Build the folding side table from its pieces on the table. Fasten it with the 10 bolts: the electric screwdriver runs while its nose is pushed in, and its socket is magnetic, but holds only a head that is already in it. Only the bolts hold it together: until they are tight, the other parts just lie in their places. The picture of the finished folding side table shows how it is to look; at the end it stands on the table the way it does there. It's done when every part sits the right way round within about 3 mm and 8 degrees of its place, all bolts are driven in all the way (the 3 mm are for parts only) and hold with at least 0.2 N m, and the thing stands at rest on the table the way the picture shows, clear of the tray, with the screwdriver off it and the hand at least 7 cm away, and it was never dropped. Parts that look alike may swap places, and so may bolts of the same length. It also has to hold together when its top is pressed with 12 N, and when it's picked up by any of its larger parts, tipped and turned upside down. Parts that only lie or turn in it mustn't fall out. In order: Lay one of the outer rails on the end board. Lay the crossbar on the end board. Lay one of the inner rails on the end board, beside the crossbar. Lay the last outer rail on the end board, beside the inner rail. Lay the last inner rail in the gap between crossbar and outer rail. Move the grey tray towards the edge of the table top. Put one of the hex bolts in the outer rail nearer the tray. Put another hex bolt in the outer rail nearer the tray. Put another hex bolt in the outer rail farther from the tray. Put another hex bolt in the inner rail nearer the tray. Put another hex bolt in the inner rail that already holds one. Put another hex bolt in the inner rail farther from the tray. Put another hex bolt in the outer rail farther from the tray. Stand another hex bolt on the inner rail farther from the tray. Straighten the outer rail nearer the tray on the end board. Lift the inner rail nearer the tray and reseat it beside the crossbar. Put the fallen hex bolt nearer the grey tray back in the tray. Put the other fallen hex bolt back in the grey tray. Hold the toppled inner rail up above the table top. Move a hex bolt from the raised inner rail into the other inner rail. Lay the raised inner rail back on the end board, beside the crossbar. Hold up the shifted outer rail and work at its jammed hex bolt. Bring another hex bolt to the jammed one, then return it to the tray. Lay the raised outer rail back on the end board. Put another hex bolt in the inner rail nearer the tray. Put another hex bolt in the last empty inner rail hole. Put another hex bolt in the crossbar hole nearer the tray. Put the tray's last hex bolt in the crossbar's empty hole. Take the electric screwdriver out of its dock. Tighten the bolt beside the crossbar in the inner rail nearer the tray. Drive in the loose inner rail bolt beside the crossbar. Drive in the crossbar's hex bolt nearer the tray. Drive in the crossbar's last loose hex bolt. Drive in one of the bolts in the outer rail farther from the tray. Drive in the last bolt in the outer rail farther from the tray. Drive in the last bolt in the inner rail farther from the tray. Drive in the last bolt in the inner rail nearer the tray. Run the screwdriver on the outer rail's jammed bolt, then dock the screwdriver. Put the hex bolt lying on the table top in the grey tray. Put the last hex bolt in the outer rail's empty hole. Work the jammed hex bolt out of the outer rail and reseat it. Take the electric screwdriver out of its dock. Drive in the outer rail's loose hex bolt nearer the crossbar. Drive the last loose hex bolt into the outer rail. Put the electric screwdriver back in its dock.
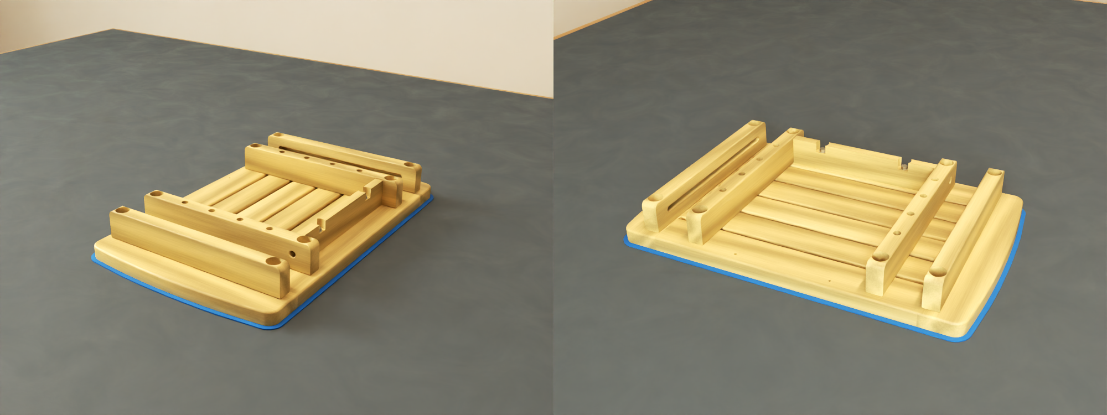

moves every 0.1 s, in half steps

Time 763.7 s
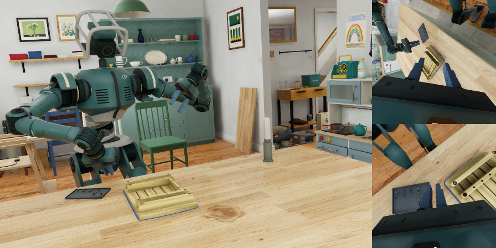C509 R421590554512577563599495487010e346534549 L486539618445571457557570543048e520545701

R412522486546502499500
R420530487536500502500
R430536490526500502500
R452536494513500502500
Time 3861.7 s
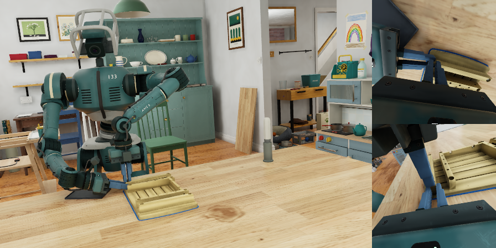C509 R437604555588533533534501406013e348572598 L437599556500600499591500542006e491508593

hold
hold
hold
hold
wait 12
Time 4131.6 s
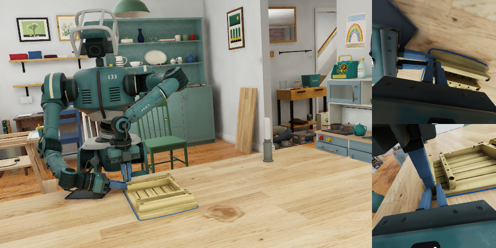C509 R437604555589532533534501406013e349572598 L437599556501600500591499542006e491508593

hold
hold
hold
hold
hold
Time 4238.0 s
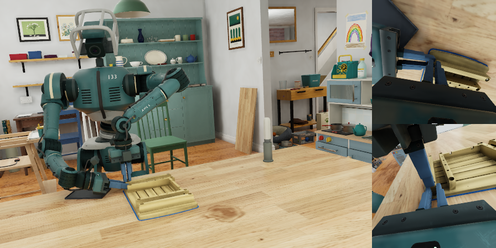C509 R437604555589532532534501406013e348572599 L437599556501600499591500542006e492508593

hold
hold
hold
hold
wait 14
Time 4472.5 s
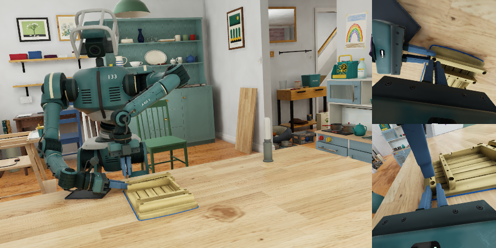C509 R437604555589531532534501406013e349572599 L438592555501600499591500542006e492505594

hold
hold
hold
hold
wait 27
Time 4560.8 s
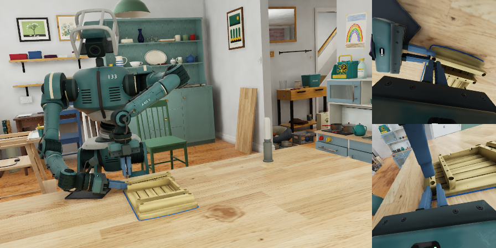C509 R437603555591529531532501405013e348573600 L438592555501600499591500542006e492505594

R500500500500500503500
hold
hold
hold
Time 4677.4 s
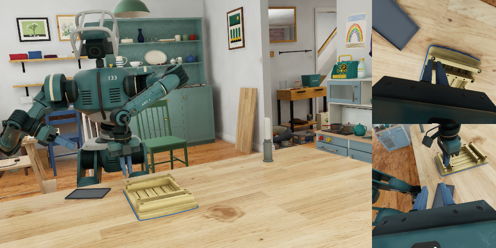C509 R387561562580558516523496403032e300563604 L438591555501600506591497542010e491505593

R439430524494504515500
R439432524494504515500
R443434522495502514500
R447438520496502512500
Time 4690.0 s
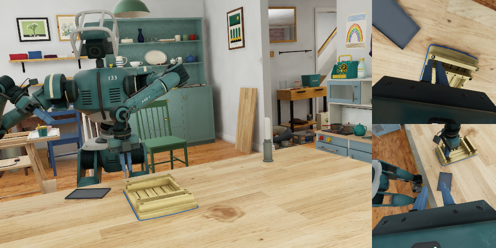C509 R367539569570571508519493402032e286547604 L438587555500600505590497543010e492503594

L502434507498488513540
L506432515498482519540
L509432522499478522500e556474545
L512434527499476524500
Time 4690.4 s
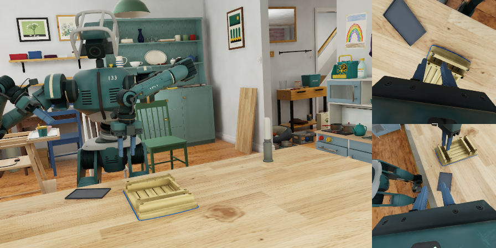C509 R367539569570571508519493402032e286547604 L439572558488599502584509553039e502497602

L514436531501476526500
L518438536501478526500
L519438537501478526500
L521440539503478525500
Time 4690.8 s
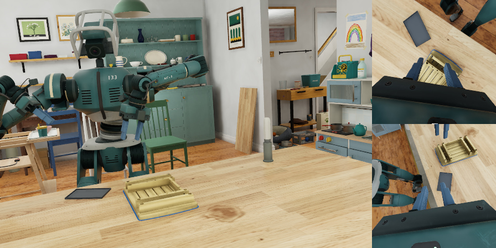C509 R367539569570571508519493402032e286547604 L443558565469595498570525567052e515496616

L523442540505478526500e547502573
L524444541505478526500
L523448540506480525500
L519452537506482522500
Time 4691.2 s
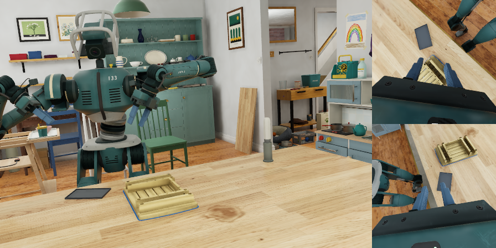C509 R367539569570571508519492402032e287547604 L448546574452587494553534578052e525498632

L515464529507486518500
L509476522503492512500
L503488512502496507500
L502494504
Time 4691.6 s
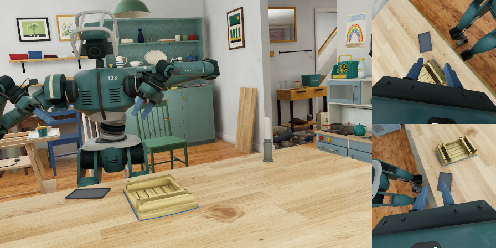C509 R367539569570571508519492402032e287547604 L450540579444582492543537582052e529501641

hold
hold
hold
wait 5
B499504503
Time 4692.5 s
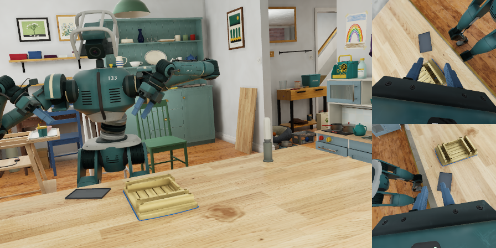C509 R367539569570571508519492402032e287547604 L451540579444582493543537583052e529501641

B498511508
B496519515
B494525520
B493529524
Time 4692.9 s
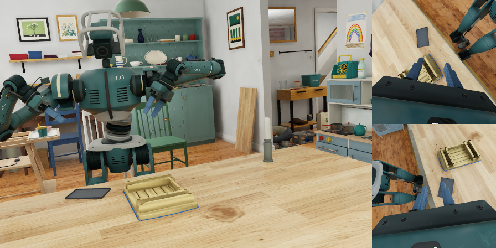C509 R380539571569571511523493403032e296547602 L463540585444582490539537585052e536501649

B493531525
B493530524
B494527521
B495522518
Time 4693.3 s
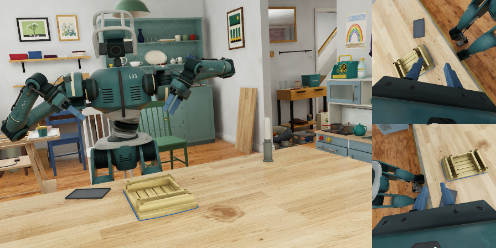C509 R399539575568571516530492405032e313547600 L481540594445582486533537587052e550501663

B497515513
B498507506
B499505503
B499509507
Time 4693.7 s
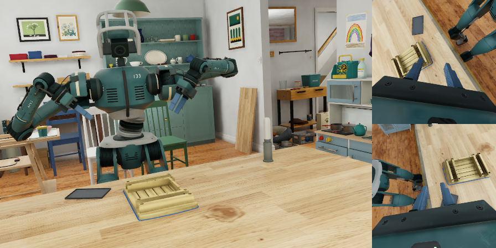C509 R404539576568571517532492406032e319547599 L485540597445582485531537588052e554501669

B499517513
B498524519
B498530522
B497532524
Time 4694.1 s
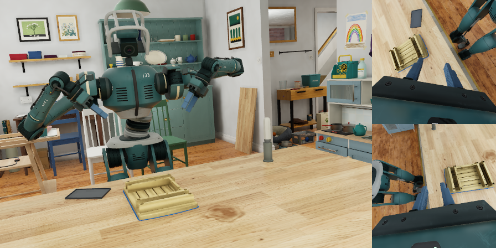C509 R418539578567571521537492407032e332547597 L498540603446582482527537589052e563501679

B497532524
B497529522
B498524518
R498500499 B499517513
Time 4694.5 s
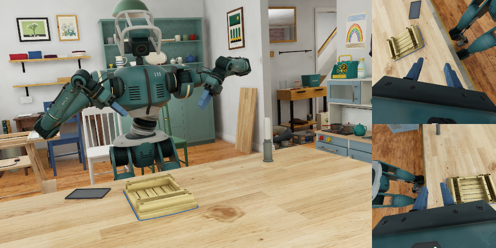C509 R436539583565571525543493410032e350547596 L515540613447582479521537591052e575501693

B500509508
hold
hold
hold
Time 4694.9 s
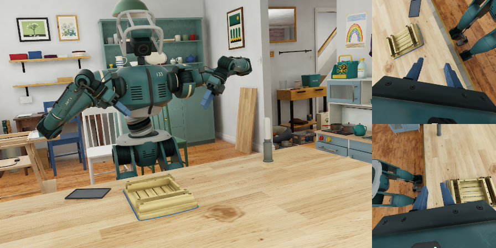C509 R440539584565571526544492410032e353547596 L517540615448582478520537591052e577501696

hold
hold
hold
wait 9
L514502501501500496500
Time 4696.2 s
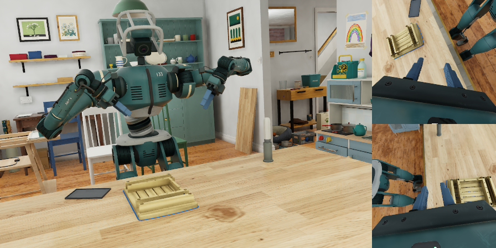C509 R440539584565571526544492410032e353547596 L518540615448582478520537591052e577501696

L534502505503500492500
L560506508506500485500
L581508509509500479500
L596510510511500473500
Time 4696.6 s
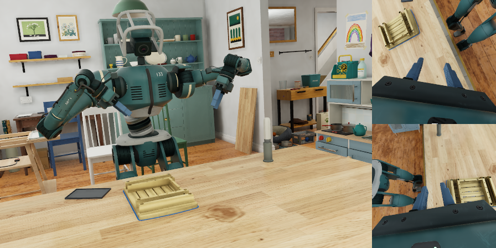C509 R440539584565571526544492410032e353547596 L532542617458589482524529593052e577501698

L603510510512500471500
L604512511512500471500e499492504
L603514513511500473500
L603514513512500471500
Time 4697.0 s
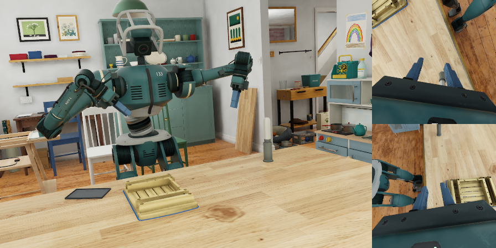C509 R440539584565571526544492410032e353547596 L554544620477597490528516595052e577501699

L604514511512500471500
L604516509511502473500
L604518509509502474500
L600520508509500479500e498496493
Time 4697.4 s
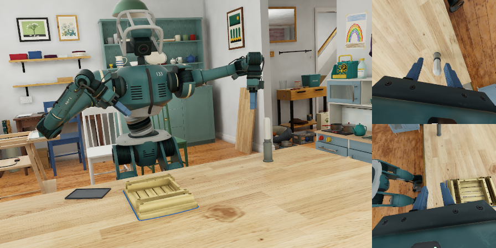C509 R440539584565571526544492410032e353547596 L576547622496600498531503595052e577501698

L588522507506500485500
L565522504
L540522503
L519514502
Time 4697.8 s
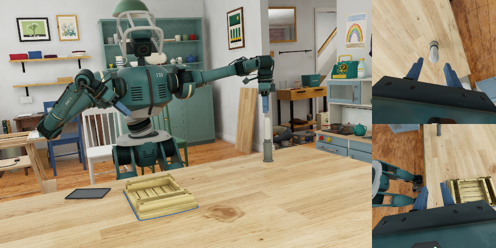C509 R440538584565571526544492410032e353548596 L588552623500600500531500595052e577501697

hold
L500500500
hold
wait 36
L500502500
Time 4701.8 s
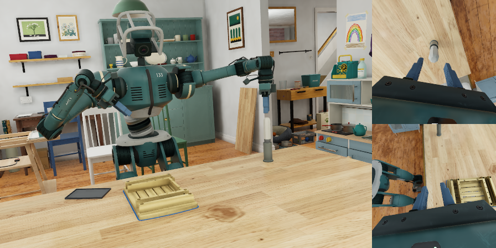C509 R440539584565571526544492410032e353548596 L588552623500600500531500595052e577502697

L500510500
L500524500
L499542502
L497558500
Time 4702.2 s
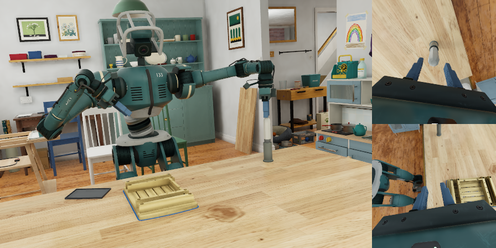C509 R440539584565571526544492410032e353548596 L588557623500600500531500595052e577503697

L500566500
L502568501e502510497
L502566501
L500560500
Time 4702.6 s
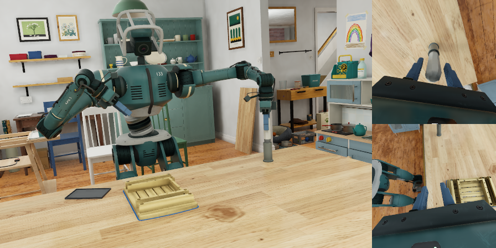C509 R440538584565571526544492411032e353547596 L588571623500600500531500595052e577506696

L500546500
L500528500
hold
L500504500
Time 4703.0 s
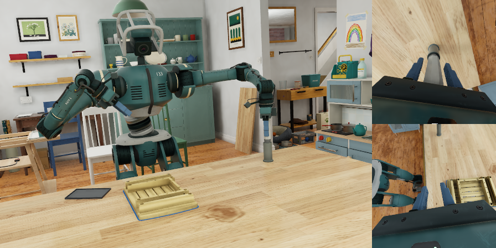C509 R440539584565571526544492410032e353547596 L588578623500600500531500595052e577508696

L500500500500500500460
L500500500500500500460
L500500500500500500460
L500500500500500500460
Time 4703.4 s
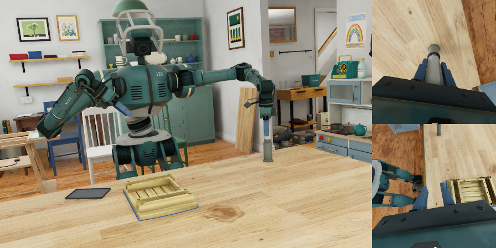C509 R440539584565571526544492410032e353547596 L588578623500600500531500595030e577508696

hold
hold
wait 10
L500492500
L500476500
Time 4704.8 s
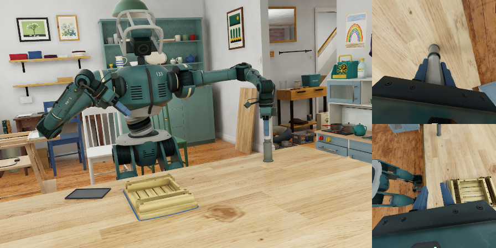C509 R440539584565571526544493410032e353547596 L588578623500600500531500595030e577508696

L500448500
L498422496
L498412496
L500414500e496476505
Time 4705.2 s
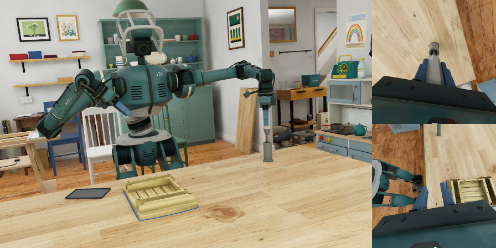C509 R440539584565571526544493410032e353547596 L588564623500600500531500595030e577505697

L502426501
L502446501
L502468501
L500486500
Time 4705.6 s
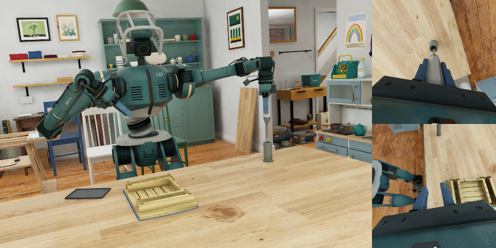C509 R440538584565571526544493410032e353548596 L589553623500600500531500595030e577502697

hold
hold
hold
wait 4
B500500499
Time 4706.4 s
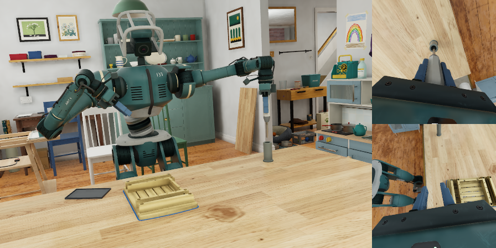C509 R440539584565571526544493410032e353548596 L588552623500600500531500595030e577502697

B500497490
B501491473
B502485455
B502481444
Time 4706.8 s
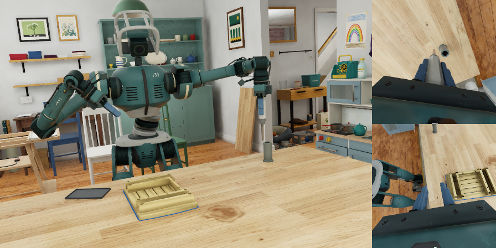C509 R426539582567571520535493407032e344548601 L578552608500600500540500592030e574502686

B501480439
B501481443
B501485453
B501490469
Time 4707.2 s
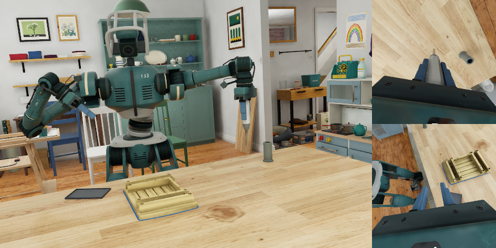C509 R403539583570571509520492402032e324548615 L557552584501600500554499584030e565502660

hold
hold
hold
hold
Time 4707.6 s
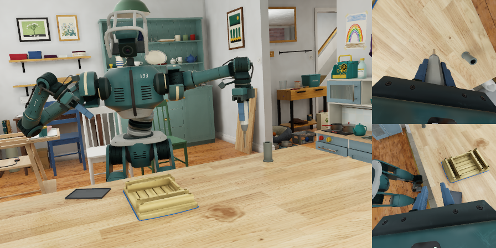C509 R402538583570571508519492402032e321548617 L556552583500600500554500584030e564502658

hold
hold
hold
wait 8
L493498500500502500500
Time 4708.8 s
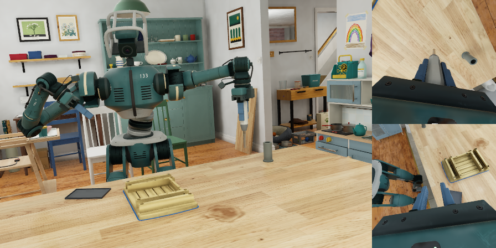C509 R402539583570571508519493402032e321548617 L556552583500600500555500584030e564502657

L477498497500508500500
L455498493500516500500
L430498490500524500500
L410498487500530500500
